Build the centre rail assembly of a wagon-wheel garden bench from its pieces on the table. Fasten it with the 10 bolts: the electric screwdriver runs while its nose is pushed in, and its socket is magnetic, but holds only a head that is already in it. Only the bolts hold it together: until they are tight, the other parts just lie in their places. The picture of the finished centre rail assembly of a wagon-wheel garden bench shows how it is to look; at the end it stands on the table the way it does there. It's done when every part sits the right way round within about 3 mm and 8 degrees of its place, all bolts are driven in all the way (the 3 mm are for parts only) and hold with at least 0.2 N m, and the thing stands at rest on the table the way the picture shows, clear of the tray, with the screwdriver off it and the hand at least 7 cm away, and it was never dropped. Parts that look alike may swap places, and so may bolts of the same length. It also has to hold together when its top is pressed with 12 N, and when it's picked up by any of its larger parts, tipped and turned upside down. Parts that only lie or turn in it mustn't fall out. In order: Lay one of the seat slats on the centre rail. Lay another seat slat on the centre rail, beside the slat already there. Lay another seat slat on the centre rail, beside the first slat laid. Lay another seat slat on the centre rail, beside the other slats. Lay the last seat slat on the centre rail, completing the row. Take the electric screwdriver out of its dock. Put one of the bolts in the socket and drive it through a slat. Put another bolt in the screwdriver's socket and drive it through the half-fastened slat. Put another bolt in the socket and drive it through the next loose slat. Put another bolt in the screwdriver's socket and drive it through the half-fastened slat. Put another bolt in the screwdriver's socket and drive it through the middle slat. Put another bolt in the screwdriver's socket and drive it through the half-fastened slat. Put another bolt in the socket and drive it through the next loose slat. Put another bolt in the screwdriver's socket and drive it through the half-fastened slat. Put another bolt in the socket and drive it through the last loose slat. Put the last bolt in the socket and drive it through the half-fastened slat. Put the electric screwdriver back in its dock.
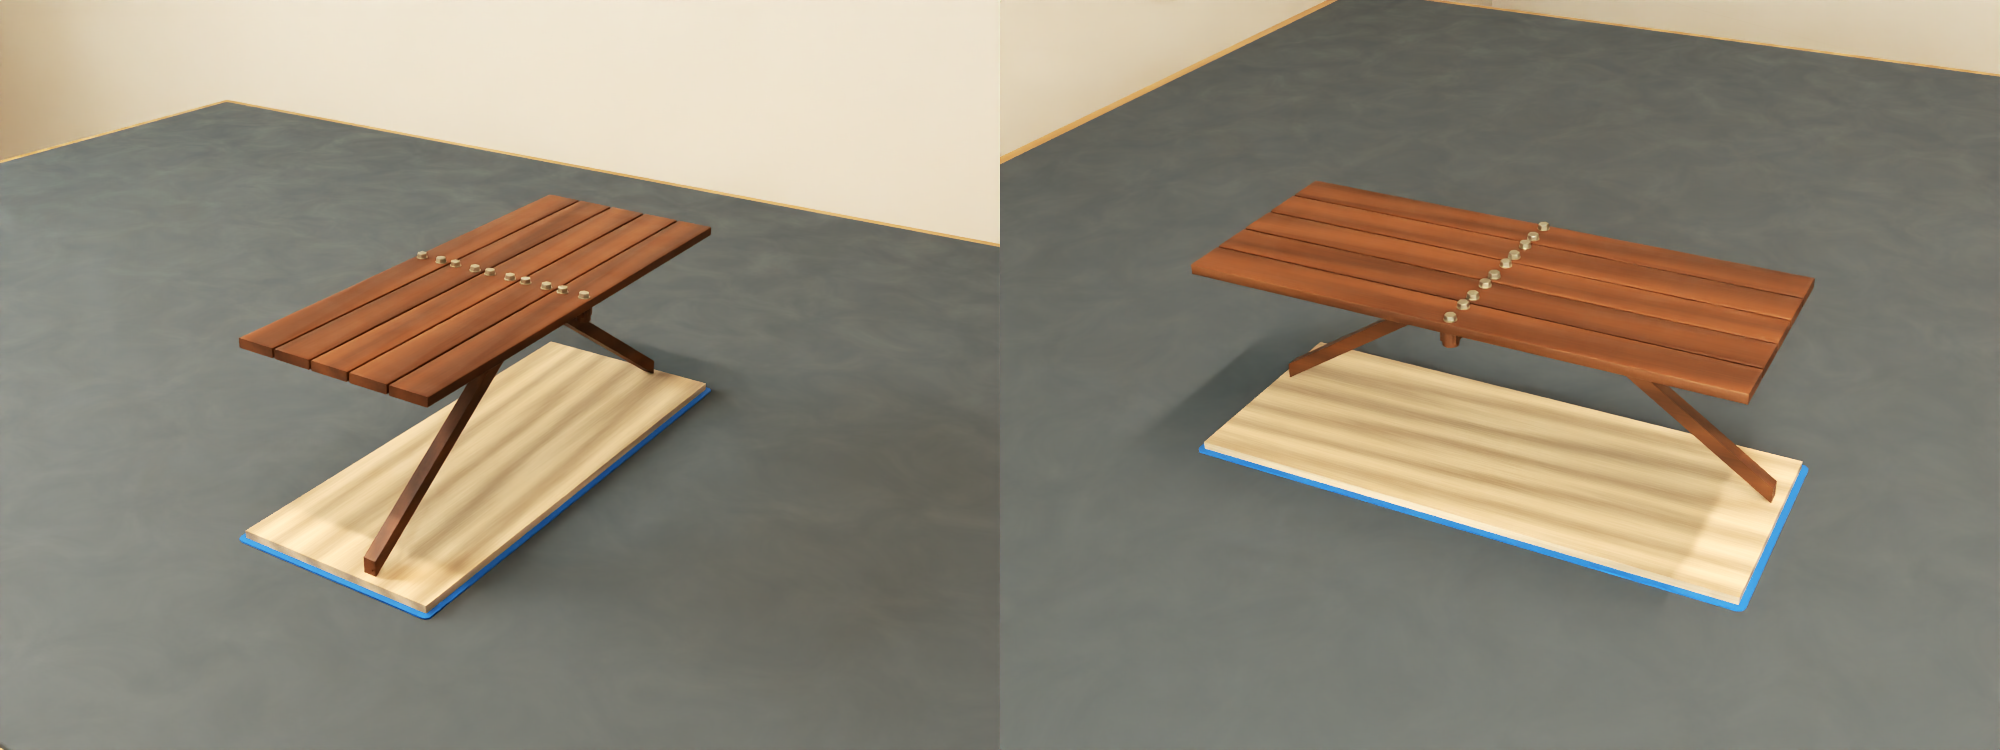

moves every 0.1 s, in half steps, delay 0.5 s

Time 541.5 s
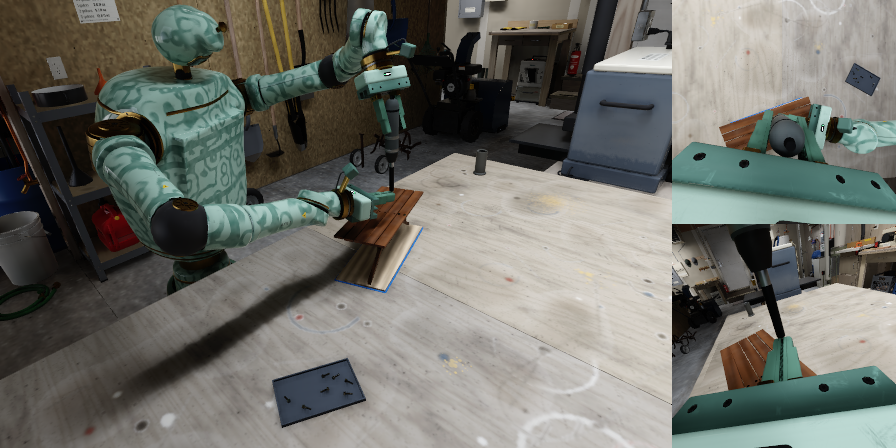C529 R531608469584516552553499415001e436579391 L532568468523591465416500446031e499546550

L495498503
L494498497
L497498495
L500498500
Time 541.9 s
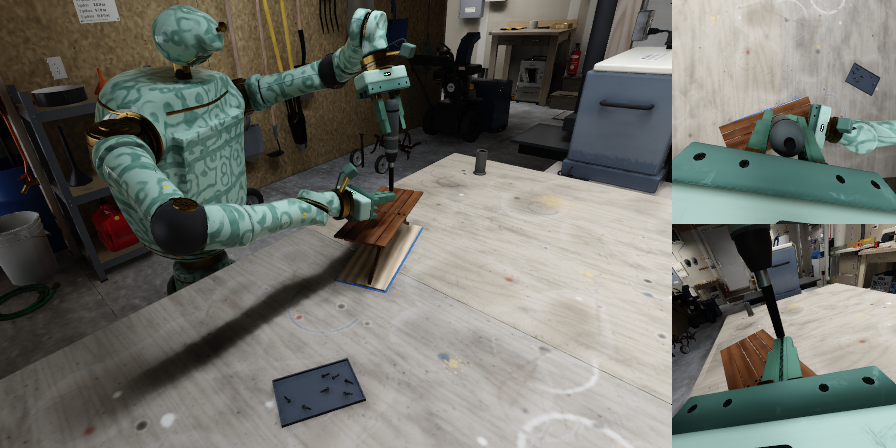C529 R531608469584516552553499415001e436579391 L531568467522591465416500446031e499546550

R500498502
hold
hold
hold
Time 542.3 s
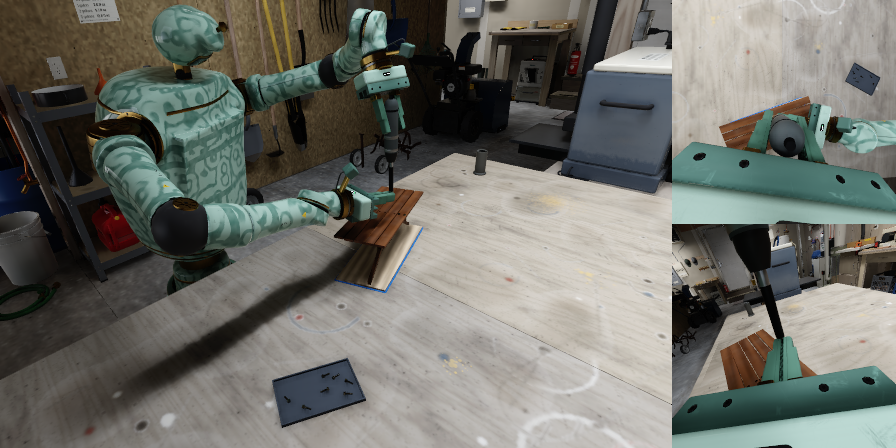C529 R531608470584516552553499415001e436579391 L531568467523591465416500446031e499546550

Le499492504
hold
hold
hold
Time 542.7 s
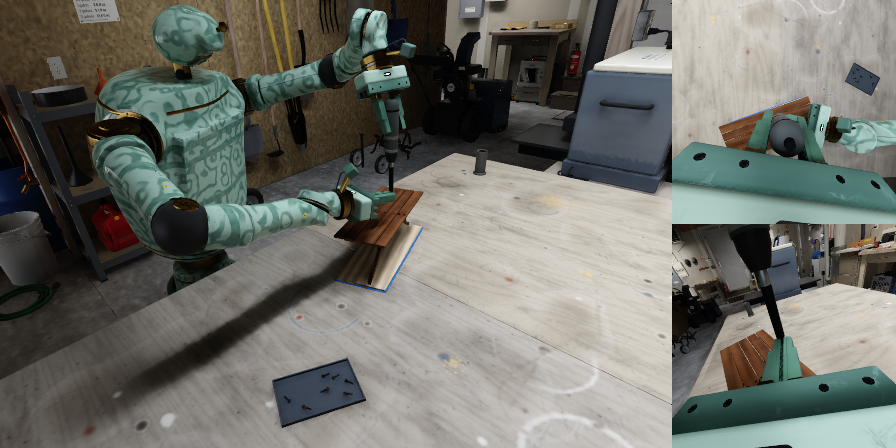C529 R531608470584516552553499415001e436579391 L531568467522591465416500446031e499546550

L498498502
hold
hold
hold
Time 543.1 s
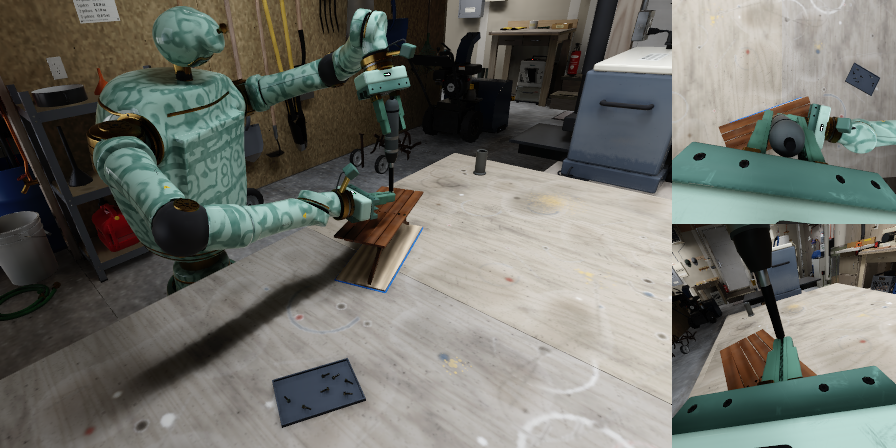C529 R531608470584516552553499415001e436580391 L531568467522591465416500446031e499545550

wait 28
L500498500
L502498500
R498496500 L502498502
L501498504
L499500506
L496500501
L495498495
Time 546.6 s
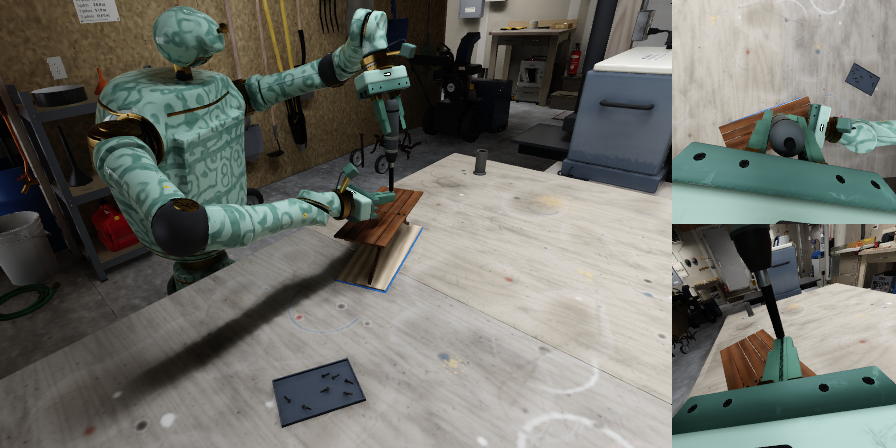C529 R531608470584516552553499415001e436579391 L531568467522591465416500446031e499545550

L497498495
L502498500
L501500504
L495498505
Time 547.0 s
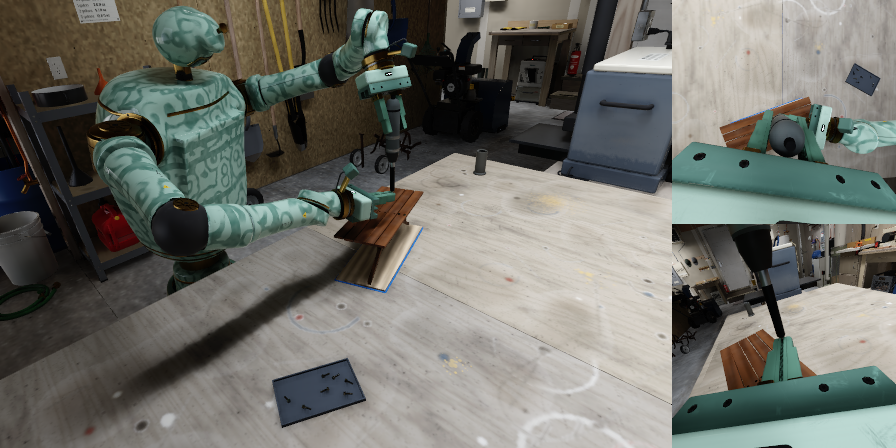C529 R531608470584517552553499415001e436579391 L532568468522591464416500446031e499545551

L494498501
L497498495
hold
L498498500
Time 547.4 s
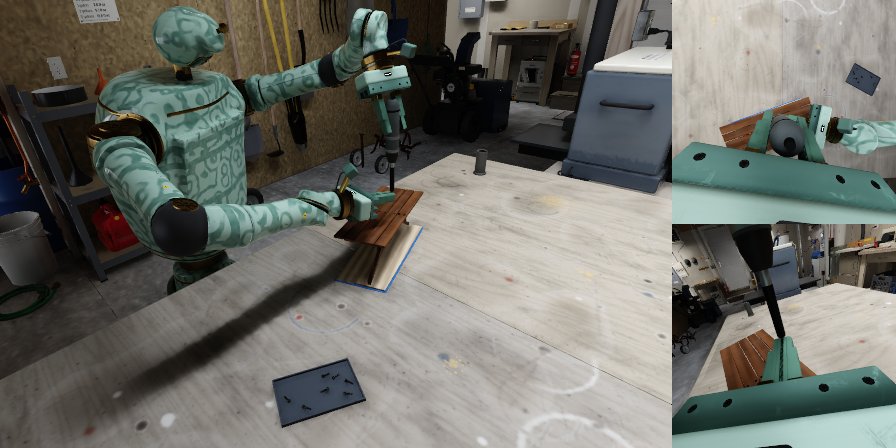C529 R531608469584517552553499415001e436579391 L532568467522591465416500446031e499545550

L497498504
hold
hold
hold
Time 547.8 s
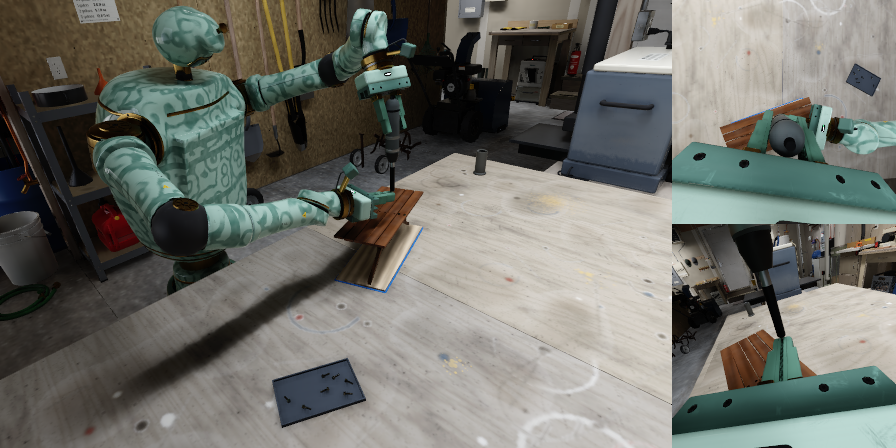C529 R531608469584516552553499415001e436579391 L532568467523591465416501446031e499545550

hold
hold
hold
hold
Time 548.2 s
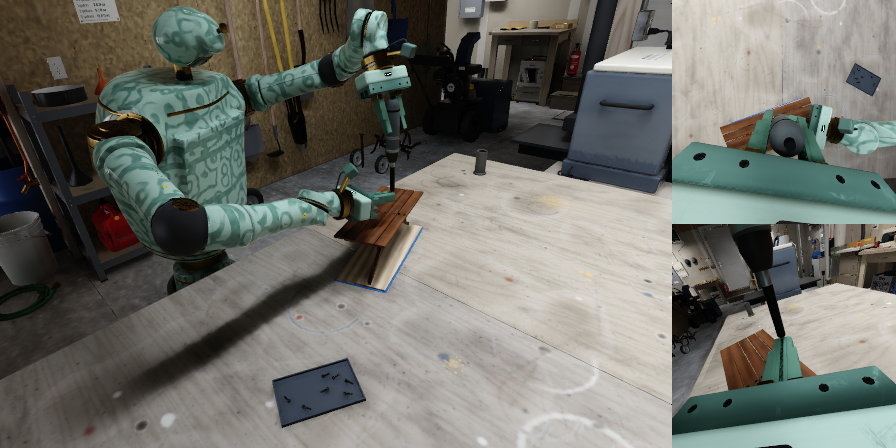C529 R531608470584516552553499415001e436579391 L532568468523591465416501446031e499545550

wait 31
L496498499
L494498499
L492498499
L492498501
hold
L500500498
L502500498
L499498504
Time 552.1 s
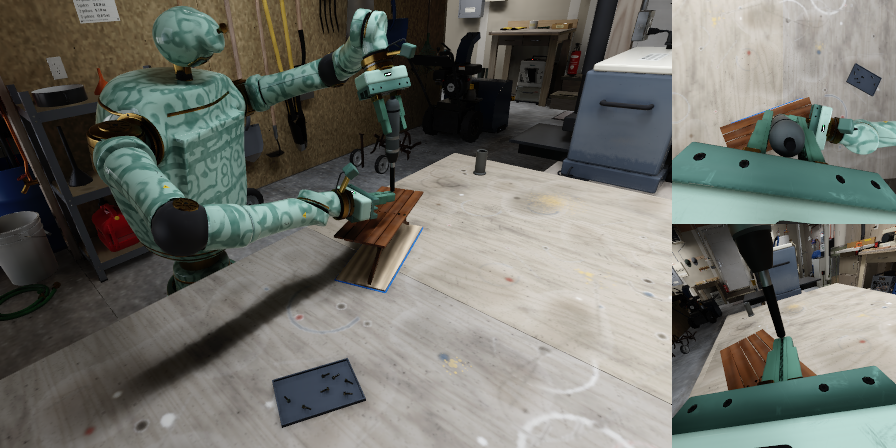C529 R531608469584516552553499415001e436579391 L532568467523591465416501446031e499545550

L495498505
L494498501
L495498495
L500498498
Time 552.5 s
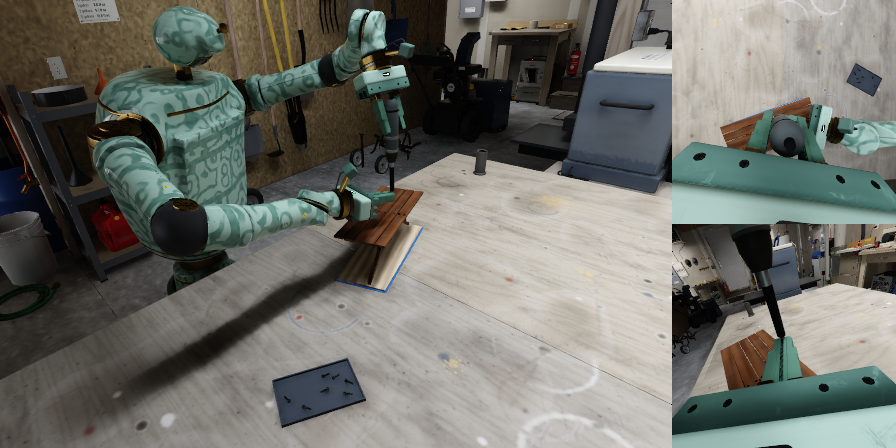C529 R531608469584516552553499415001e436579391 L532568467524591465416501446031e499545550

hold
hold
L496500501
hold
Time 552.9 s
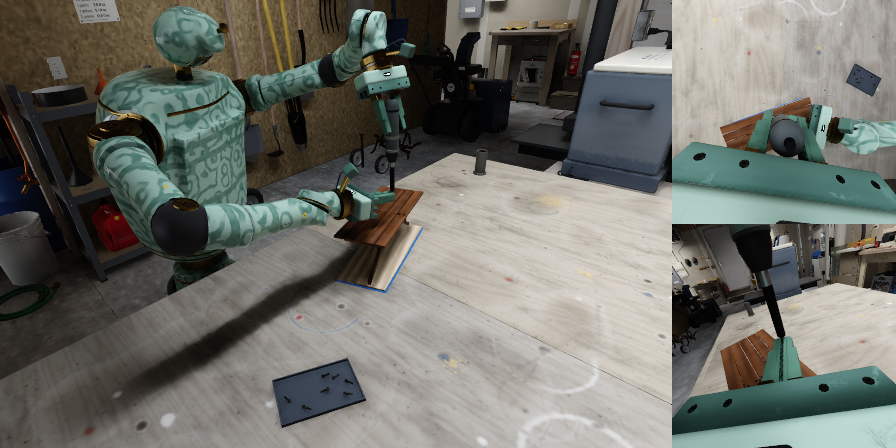C529 R531608470584517552553499415001e436579391 L532568468524591465416501446031e499545551

hold
hold
L496498499
hold
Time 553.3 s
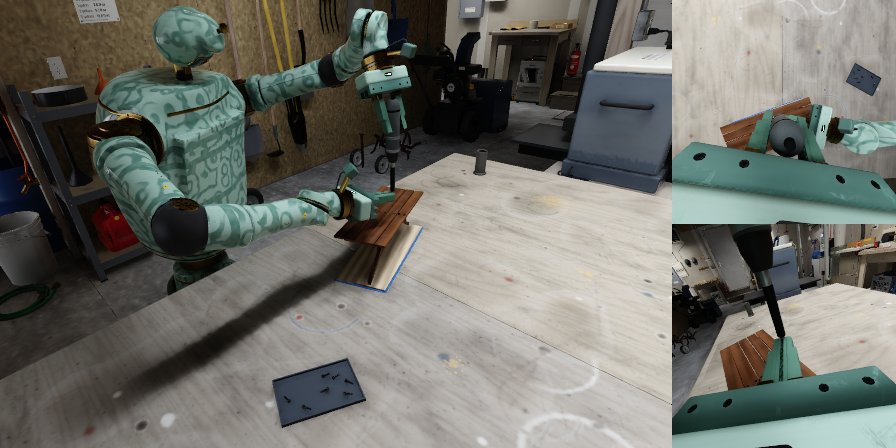C529 R531608469584516552553499415001e436579391 L532568467523591465416501446031e499545550

hold
hold
hold
hold
hold
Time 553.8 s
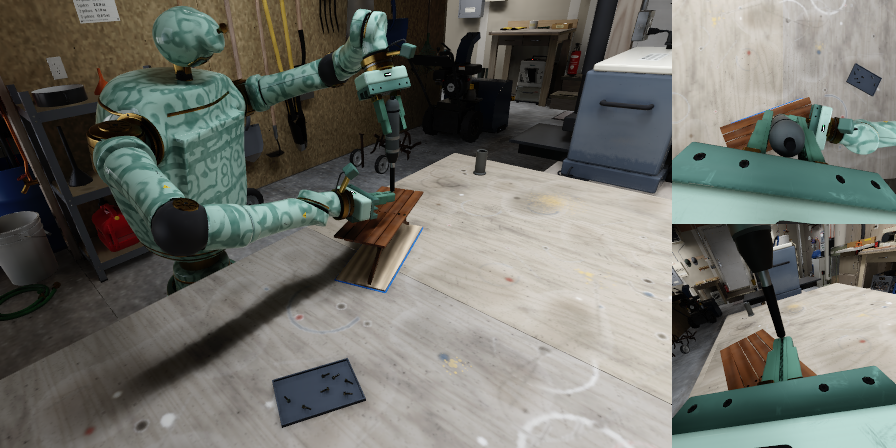C529 R531608469584517552553499415001e436579391 L532568467523591465416501446031e499545550

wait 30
L498502502
L498504502
R500496502 L498506502
hold
L496504499
L496504499
hold
L498506500
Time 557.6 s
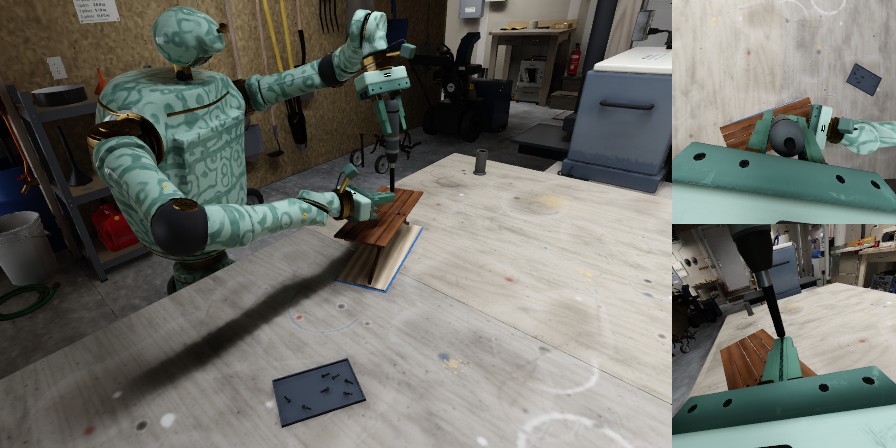C529 R531609469584517552553499415001e436579391 L532568467523591465416501446031e499545550

hold
hold
hold
R498496502502500498500
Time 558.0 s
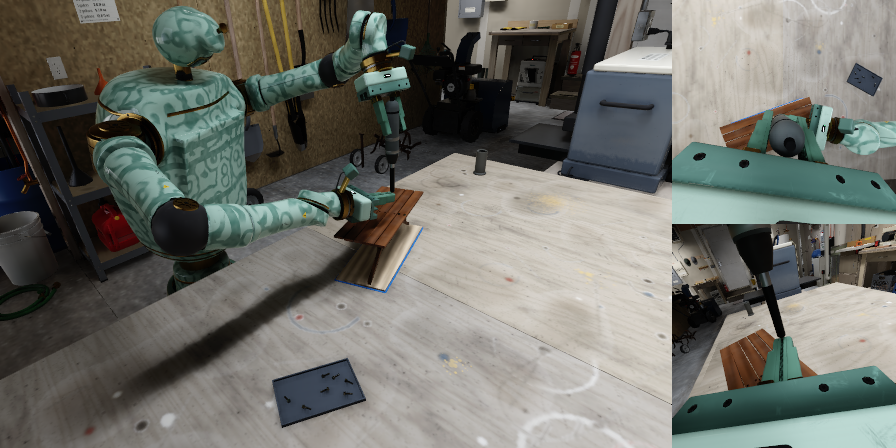C529 R531609469584517552553499415001e436579391 L532569467523591465416501446031e499545551

hold
hold
hold
hold
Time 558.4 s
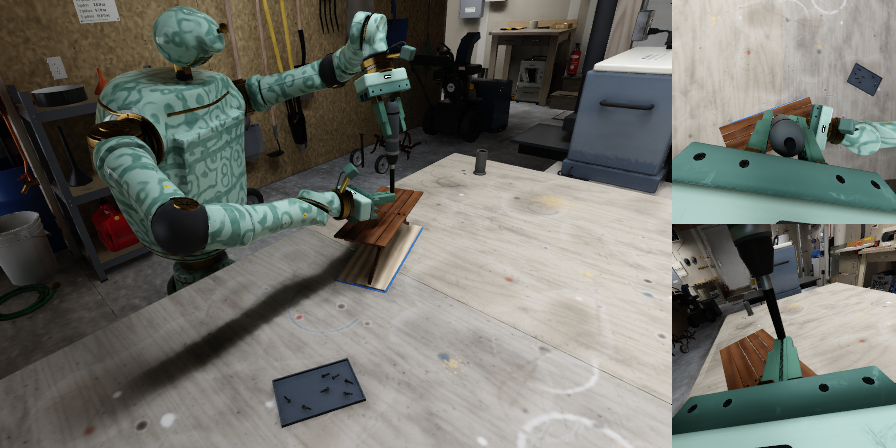C529 R531608469584517552553499415001e436579391 L532569467523591465416501446031e499545551

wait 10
L496498499
R500496502500500500515 L496494499
R500496500500500500510
L498498502
hold
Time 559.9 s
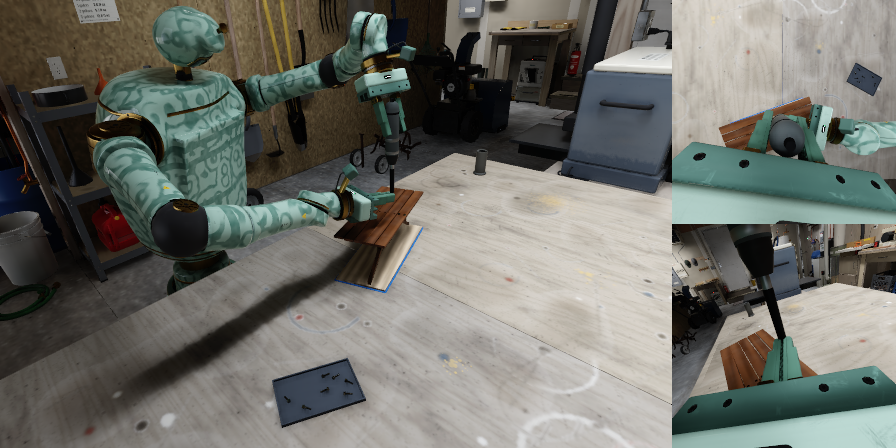C529 R531609469584516552553500415001e436580391 L532569467523591465416501446031e499545551

L498490502
L498482502
L498474502
L498470502
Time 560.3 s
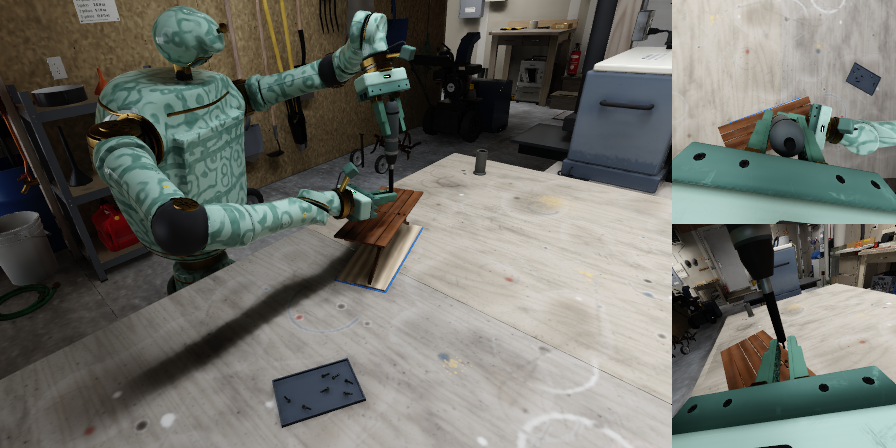C529 R531608470584516552553500415012e436579391 L531569467522591465416500446031e499545550

L498472502
R498498502 L498482502
hold
hold
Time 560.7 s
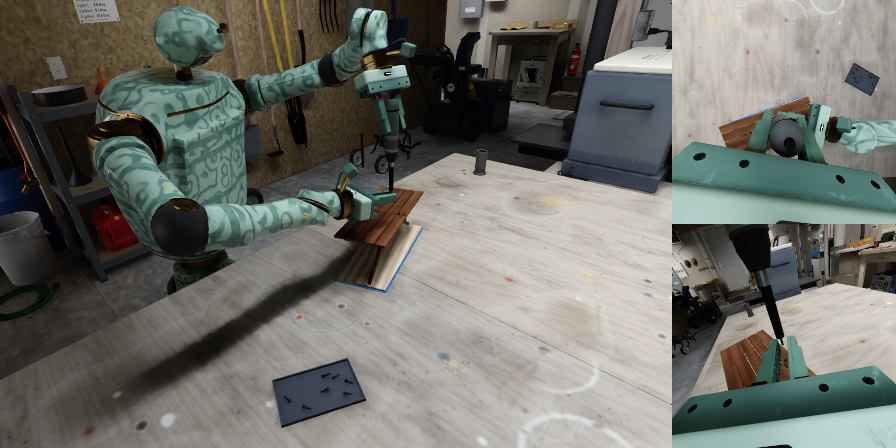C529 R531608469584516552553500415011e436579391 L531567467522591465416500446031e499545550

hold
hold
hold
hold
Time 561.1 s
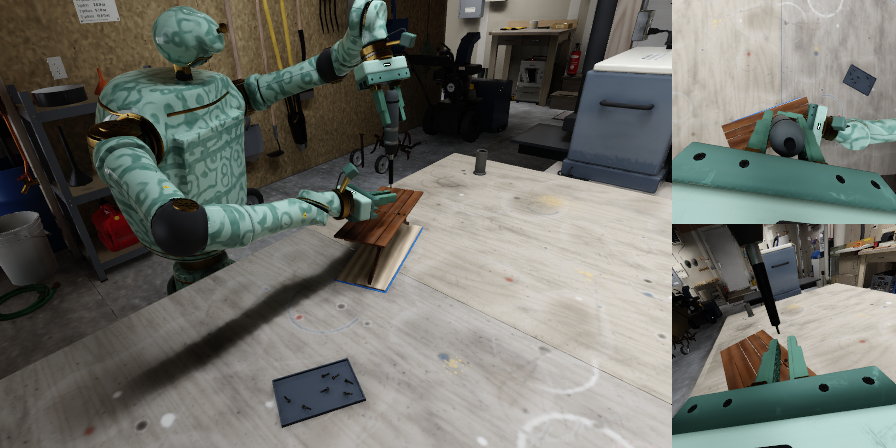C529 R531608469584516552553500415011e436579391 L531563467522591465416500446031e498542549

hold
hold
hold
hold
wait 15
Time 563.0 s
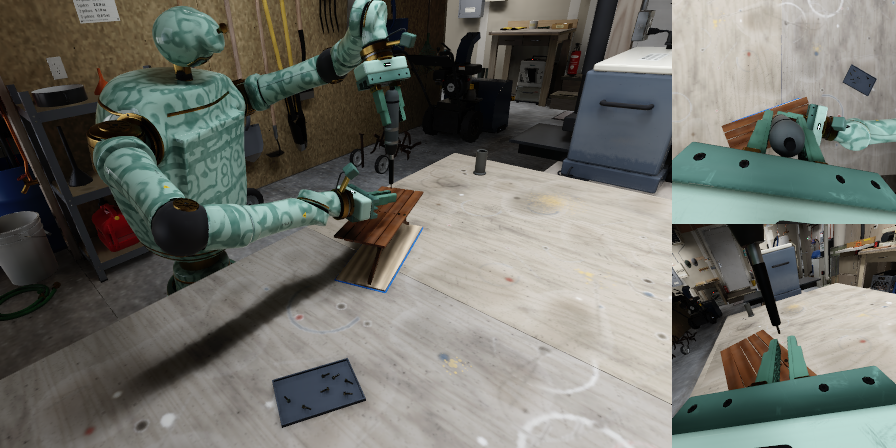C529 R531608470584516552553500415011e436579391 L531563467522591465416500446031e498542549

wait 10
R498498500500500500503
R489500494497500506500 L499502506
R476502485492500513496 L502510511
R467506482483498525500 L506524521
R463512479474498540495 L509536528
R480518488472500542500 L511538528
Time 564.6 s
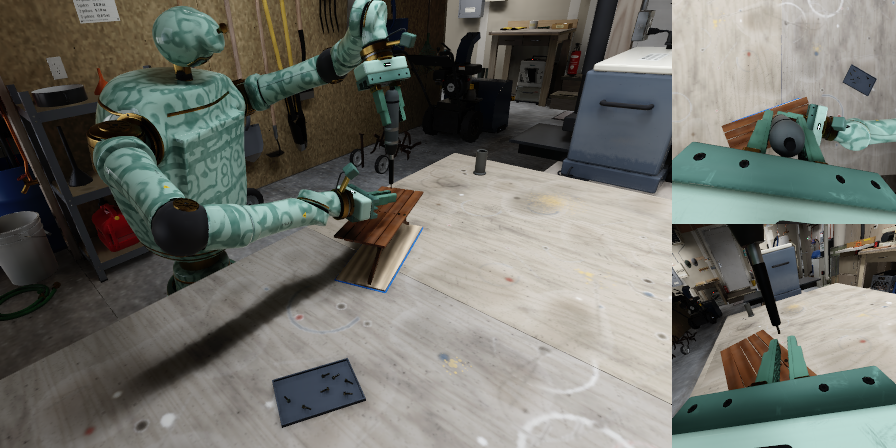C529 R531608470584516552553500415011e436579391 L531563467522591465416500446031e498542549

R506524501475502536500 L510536522
R519528510483502527500 L505536515
R517530509489500516500 L502536513
R511530508494500509500 L499530508
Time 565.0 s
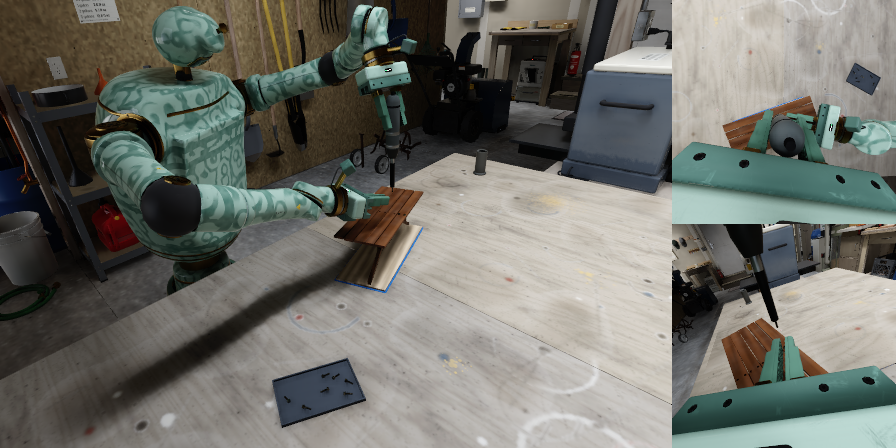C529 R525610466580532551554500416000e436569389 L532567470523591465416500446031e499544552

R507526507 L499522504
R503516505 L498512500
R500506502498500500500 L498502500
R498498502
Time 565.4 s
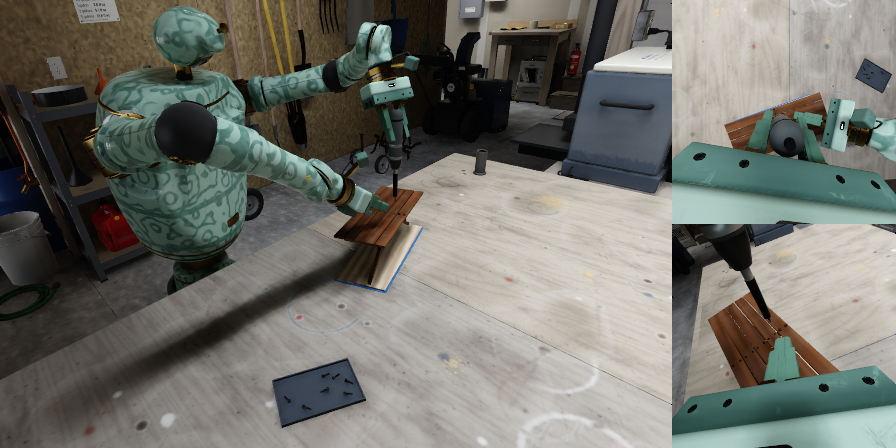C529 R526615467570556544553500415000e444544400 L535576475522591465416500446031e501550558

hold
hold
hold
hold
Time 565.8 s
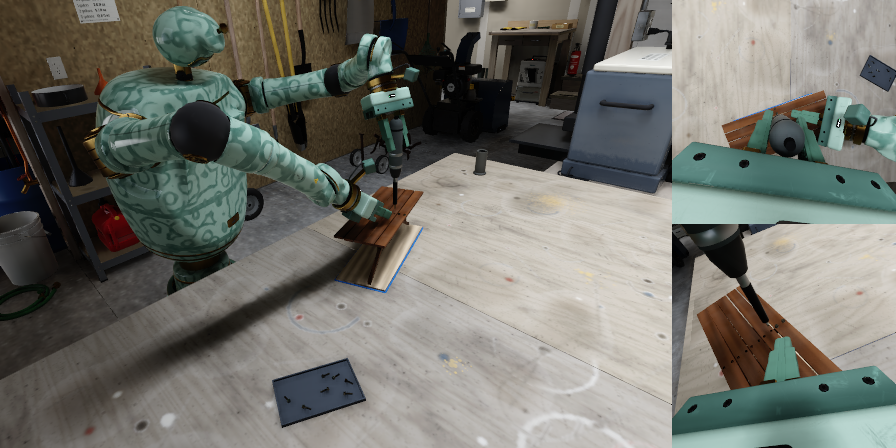C529 R528620468569559543553500415000e447545404 L535581475522591465416500446031e502553559

hold
hold
hold
hold
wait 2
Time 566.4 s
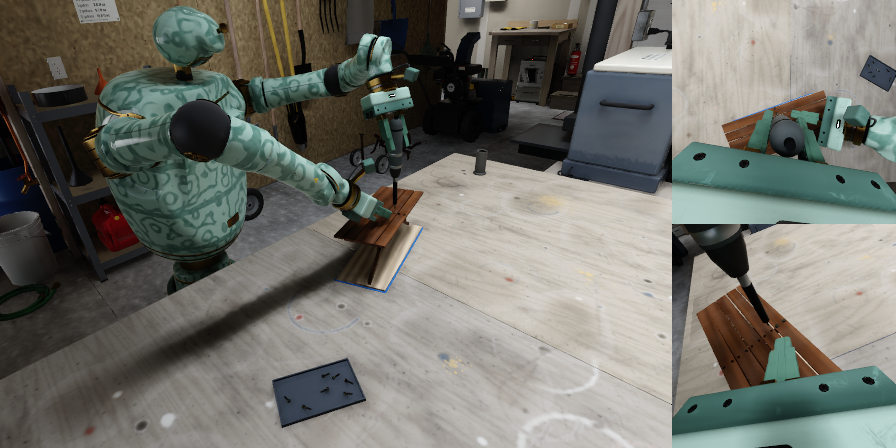C529 R528620468569559543553499415000e448544405 L535581475522591465416500446031e502553559

hold
hold
hold
hold
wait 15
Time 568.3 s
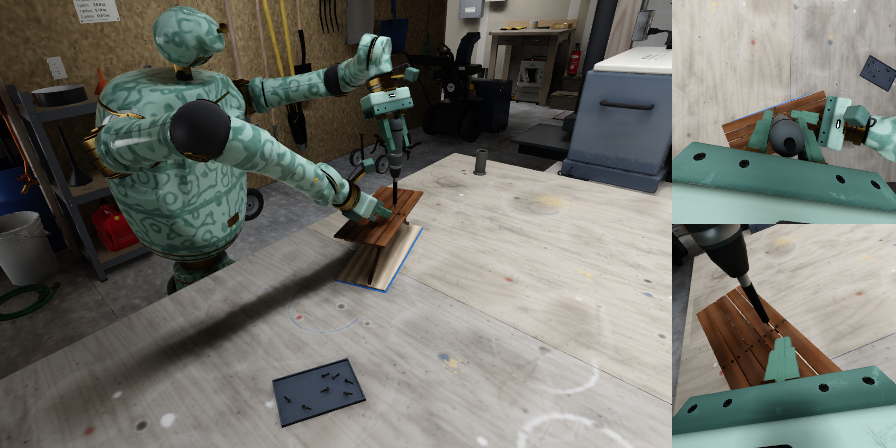C529 R528620468569559543553499415000e448544405 L535581475522591465416500446031e502553559

hold
hold
hold
hold
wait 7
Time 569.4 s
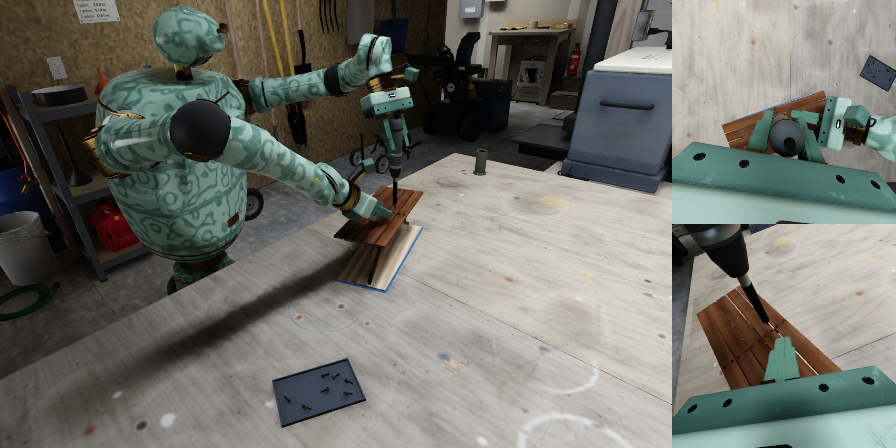C529 R528620468569559543553499415000e448544405 L535581475522591465416500446031e502553559

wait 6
L498500500
L496506499
L496510499
L498512502
L498510502
L496506499
L498502500
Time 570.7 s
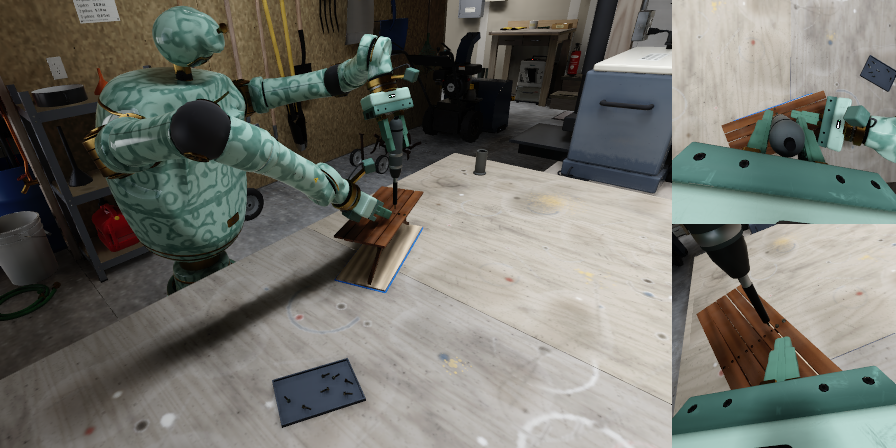C529 R528620468569559543553499415000e448544405 L535581475522591465416500446031e502554559

L500502498
L500500500
L497500504
L495498505
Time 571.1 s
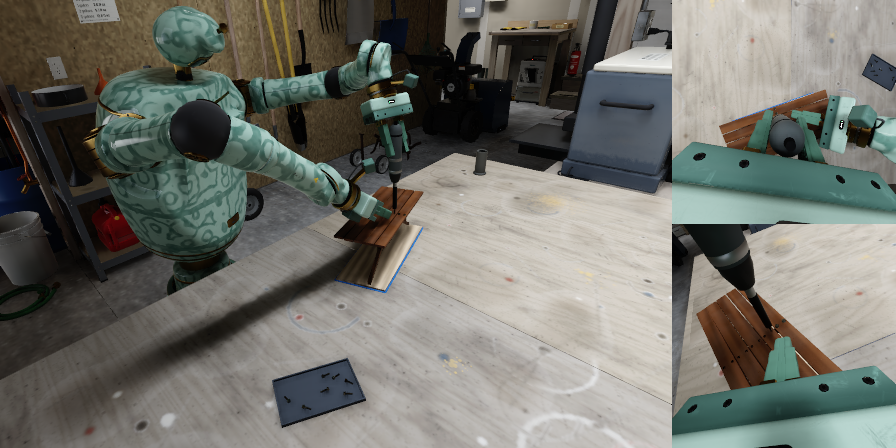C529 R528620468569559543553499415000e448544405 L535584475522591465416500446031e502555560

L494500499
L496500497
L502500500
L502500502
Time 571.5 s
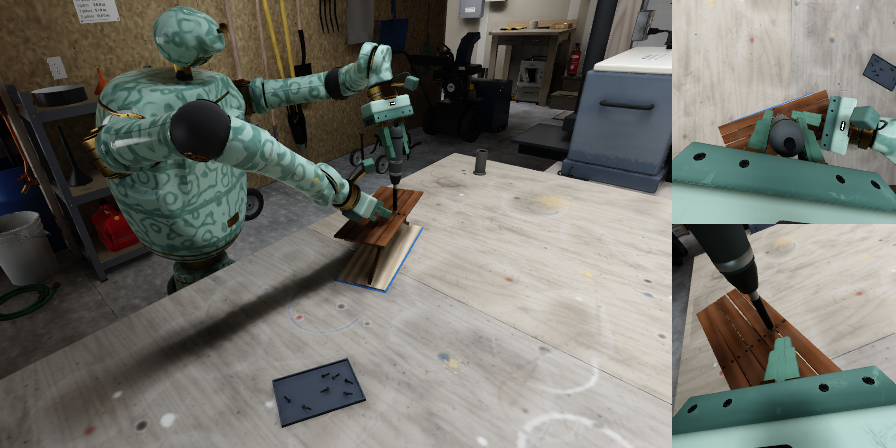C529 R528620468569559543553499415000e448544405 L535585475522591465416500446031e502556559

L497500504
L494500499
L499500496
hold
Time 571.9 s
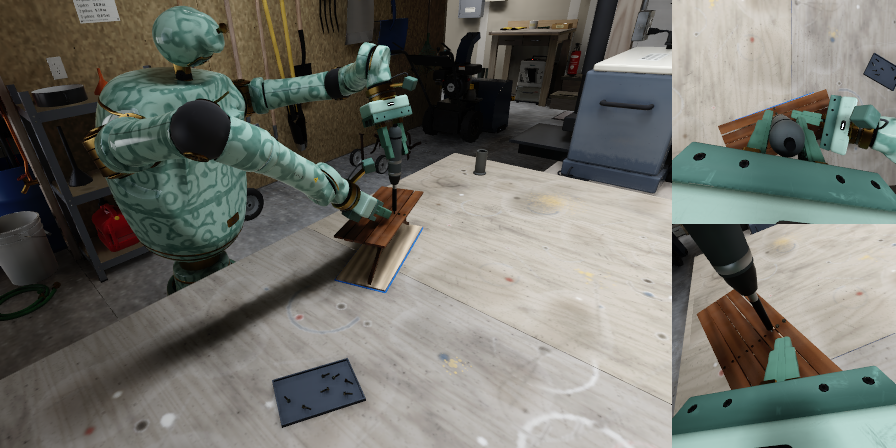C529 R528620468569559543553499415000e448544405 L534585475523591465416501446031e502556560

L500498500
hold
L498498502
hold
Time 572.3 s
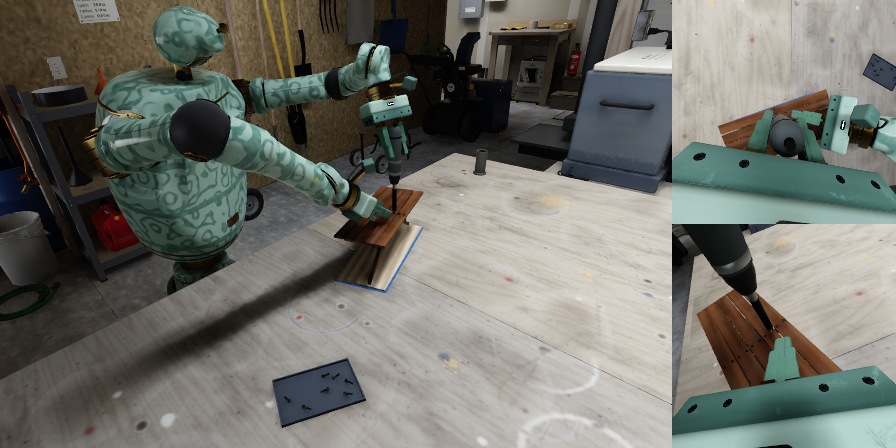C529 R528620468569559543553499415000e448544405 L534585475523591465416501446031e502556560

hold
hold
Le498492502
hold
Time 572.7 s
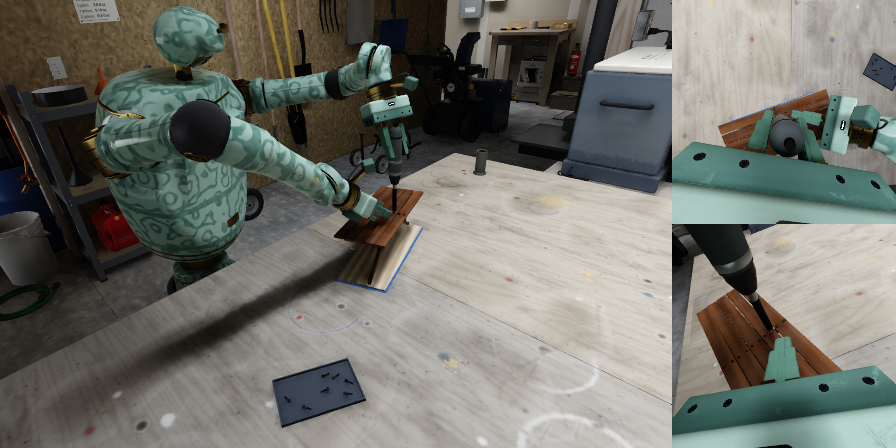C529 R528620468569559543553499415000e448544405 L534585475522591465416500446031e502556560

hold
hold
hold
hold
hold
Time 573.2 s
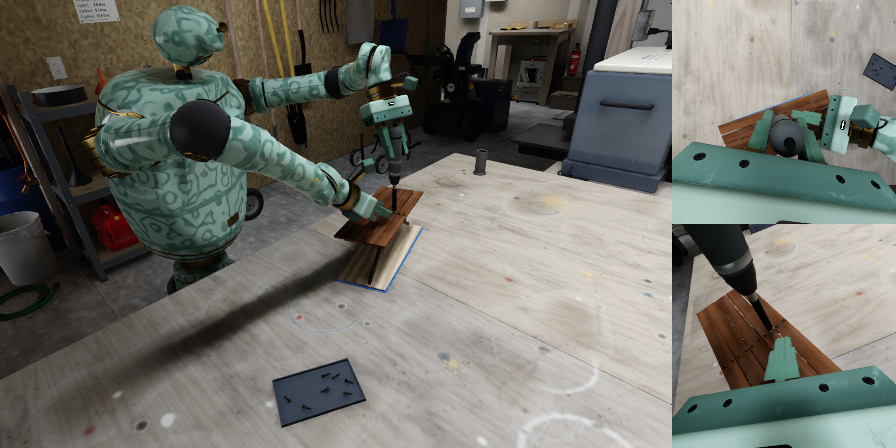C529 R528620468569559543553499415000e448544405 L534585475523591465416500446031e502555560

hold
hold
hold
hold
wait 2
